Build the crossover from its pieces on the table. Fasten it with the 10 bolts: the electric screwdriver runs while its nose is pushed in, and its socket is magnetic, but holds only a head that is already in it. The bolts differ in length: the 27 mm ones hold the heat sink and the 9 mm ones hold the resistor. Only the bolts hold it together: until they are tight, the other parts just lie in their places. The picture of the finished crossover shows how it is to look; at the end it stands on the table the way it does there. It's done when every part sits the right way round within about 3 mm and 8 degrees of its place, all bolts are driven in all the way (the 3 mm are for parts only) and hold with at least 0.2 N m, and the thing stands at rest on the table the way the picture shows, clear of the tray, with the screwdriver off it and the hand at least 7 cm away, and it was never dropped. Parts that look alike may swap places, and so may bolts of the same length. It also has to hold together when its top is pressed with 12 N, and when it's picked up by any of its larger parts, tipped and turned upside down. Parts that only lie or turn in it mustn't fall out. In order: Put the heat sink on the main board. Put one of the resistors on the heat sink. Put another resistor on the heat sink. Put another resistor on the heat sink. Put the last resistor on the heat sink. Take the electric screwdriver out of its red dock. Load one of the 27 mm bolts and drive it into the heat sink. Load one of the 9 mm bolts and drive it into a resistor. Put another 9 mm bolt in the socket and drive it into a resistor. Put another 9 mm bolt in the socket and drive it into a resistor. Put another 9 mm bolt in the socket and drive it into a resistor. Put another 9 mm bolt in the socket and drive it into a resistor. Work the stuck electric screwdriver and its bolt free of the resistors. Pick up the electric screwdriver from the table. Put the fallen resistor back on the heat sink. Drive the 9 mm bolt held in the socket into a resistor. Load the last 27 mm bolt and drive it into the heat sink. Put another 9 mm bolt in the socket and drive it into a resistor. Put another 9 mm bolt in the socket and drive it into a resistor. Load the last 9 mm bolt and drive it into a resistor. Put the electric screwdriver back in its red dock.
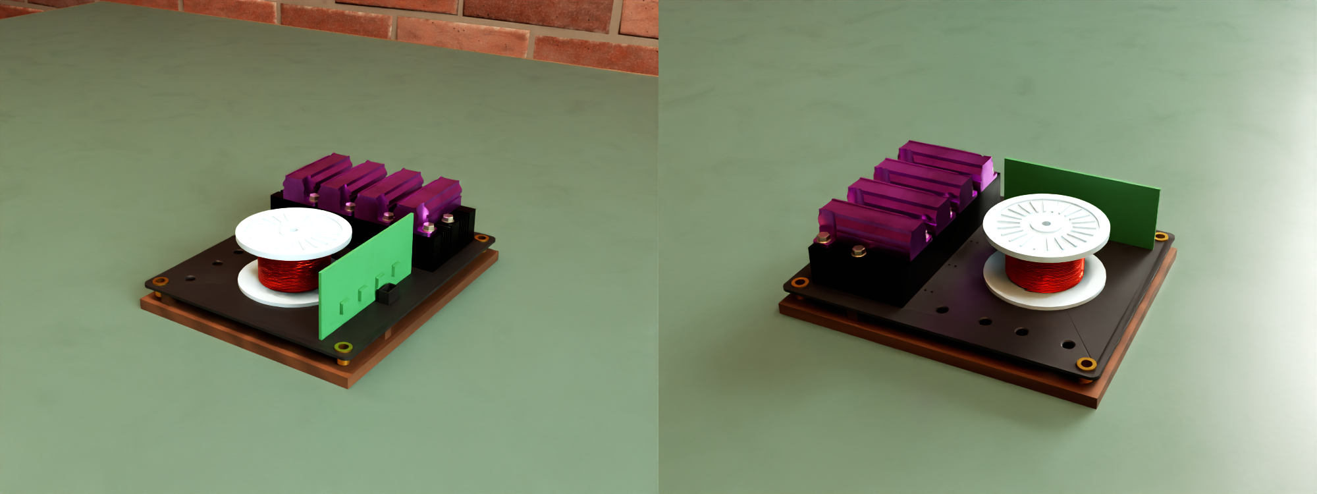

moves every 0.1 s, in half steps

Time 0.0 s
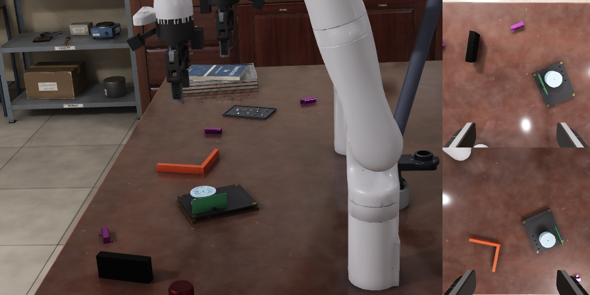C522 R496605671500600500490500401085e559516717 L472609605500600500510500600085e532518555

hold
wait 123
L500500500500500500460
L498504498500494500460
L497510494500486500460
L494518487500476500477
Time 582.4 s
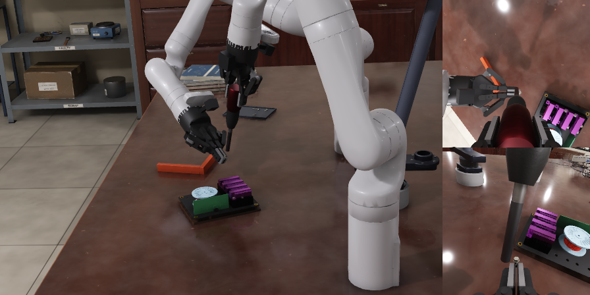C522 R488676681547551428425481437001e494579771 L499634671483595526561531427038e529523581

R500506528499498506500
R500504516499498504500
R499500508 L500498500
hold
hold
hold
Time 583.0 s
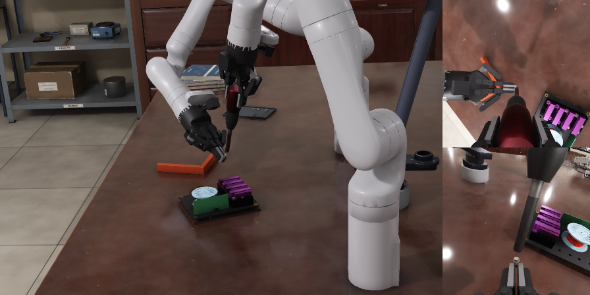C522 R488677684547552428426478436001e496580773 L499634671483595526560531427038e529523581

hold
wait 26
R504498497
R507492495
R507488495
R504488497
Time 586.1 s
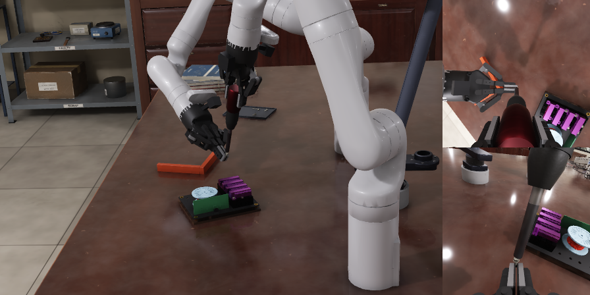C522 R489676684547552428426478436001e496578773 L499634671483595526561531427038e529523581

R504492499
R502494500
R502494498
R499494496
R497494494
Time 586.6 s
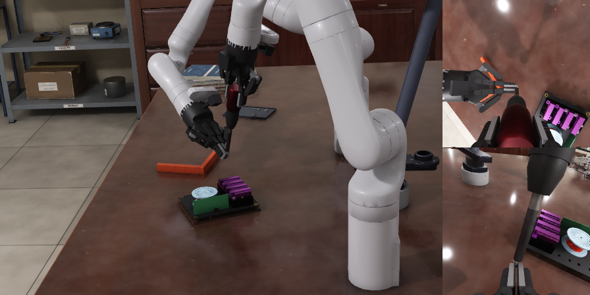C522 R490674684547552429426479436001e497577773 L499633671483595526561531427038e529523581

R495496495
R497496494501502496500 L500504502500510502500
R502496498508506489500 L500502502497524507500
R502496500511508482500 L500500502495534509500
R502496500513508480500e490488473 L500500502495538509500
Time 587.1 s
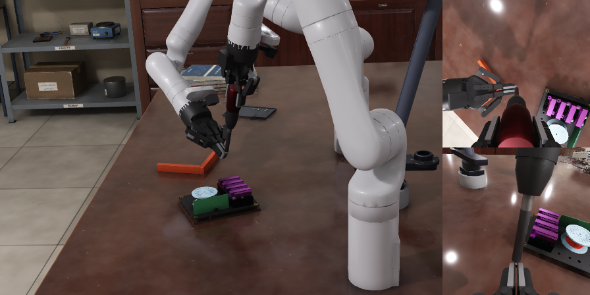C522 R489673683548552430423487438001e496576770 L499633671482595525548531418038e528523581

R504498499511506482500 L500502502495540509500
R502496500510504486500 L500502502495540509500
R504496499507502491500 L501502504495538509500
R502496498503502495500 L498502502495538509500
L500504502496540511500
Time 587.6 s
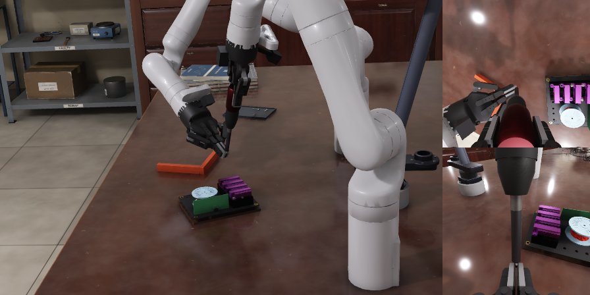C522 R489673683551553432420500440001e494574766 L499633671484595525515527405038e525524581

L500504500496540511500
L500502502495538509500
L500502502493538509500
L500502502493538509500e479508495
L500502502495540509500
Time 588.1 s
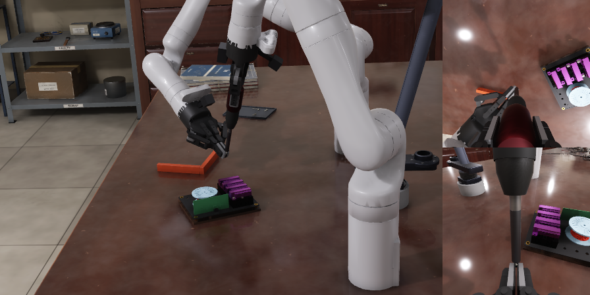C522 R490673683551553432420500440002e494574766 L499633671483596524479520404038e522525580

L498502500495540509500
L500504502495538509500
L500504502497530509500
L500504502499516504500
hold
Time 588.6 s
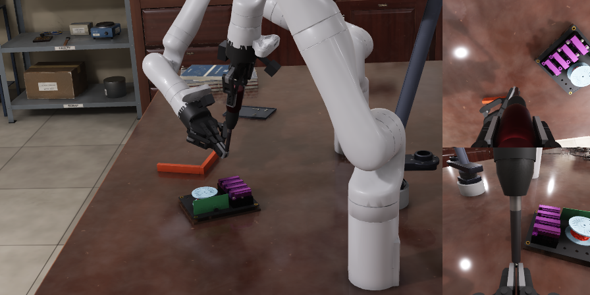C522 R490673683551553432420500440002e494574766 L499634671483596524452513413038e519526579

L500502502
hold
hold
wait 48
R500498500498500500514
R500498500498500500507
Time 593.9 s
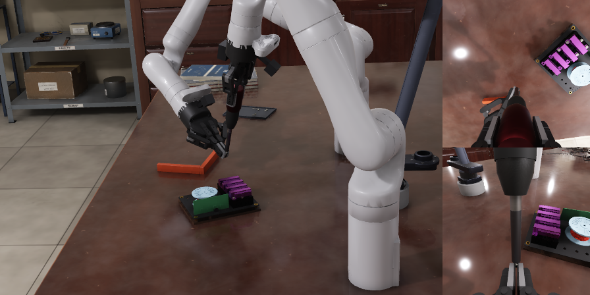C522 R490673683551553432420500440003e494574766 L499634671483596524452513413038e519526579

hold
hold
L500494500
R497498505 L502492498
R496496513 L503488493
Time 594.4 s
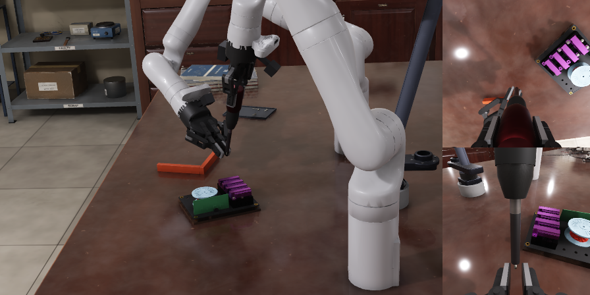C522 R489672684551552432420500440013e495574766 L499634671484596524452514413038e519526579

R494492527502500502500 L504484489500496498500
R494492543505500503503 L502482486499490496500
R499492561509500507500 L499484482499482494500
R507496576512500510500 L496488476499476492500
R515500587516500512495 L492494473498472488500
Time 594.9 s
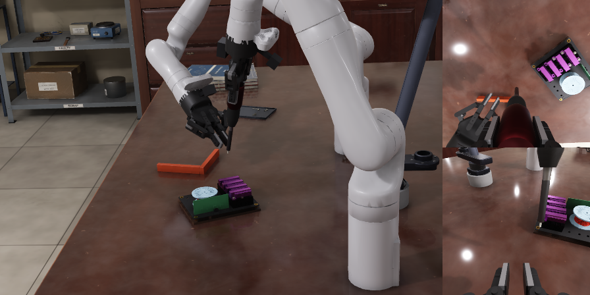C522 R490671698547560435420499440016e501568770 L500630666485597521466515407038e521524576

R522506594518498513500 L490500473498468488500
R523508598519498515500e552448512 L488506476498466488500
R523508600519498515505 L490506475498464488500
R525506599519498515500 L490504473496464488500
R524506602519498515500 L490504475496466488500
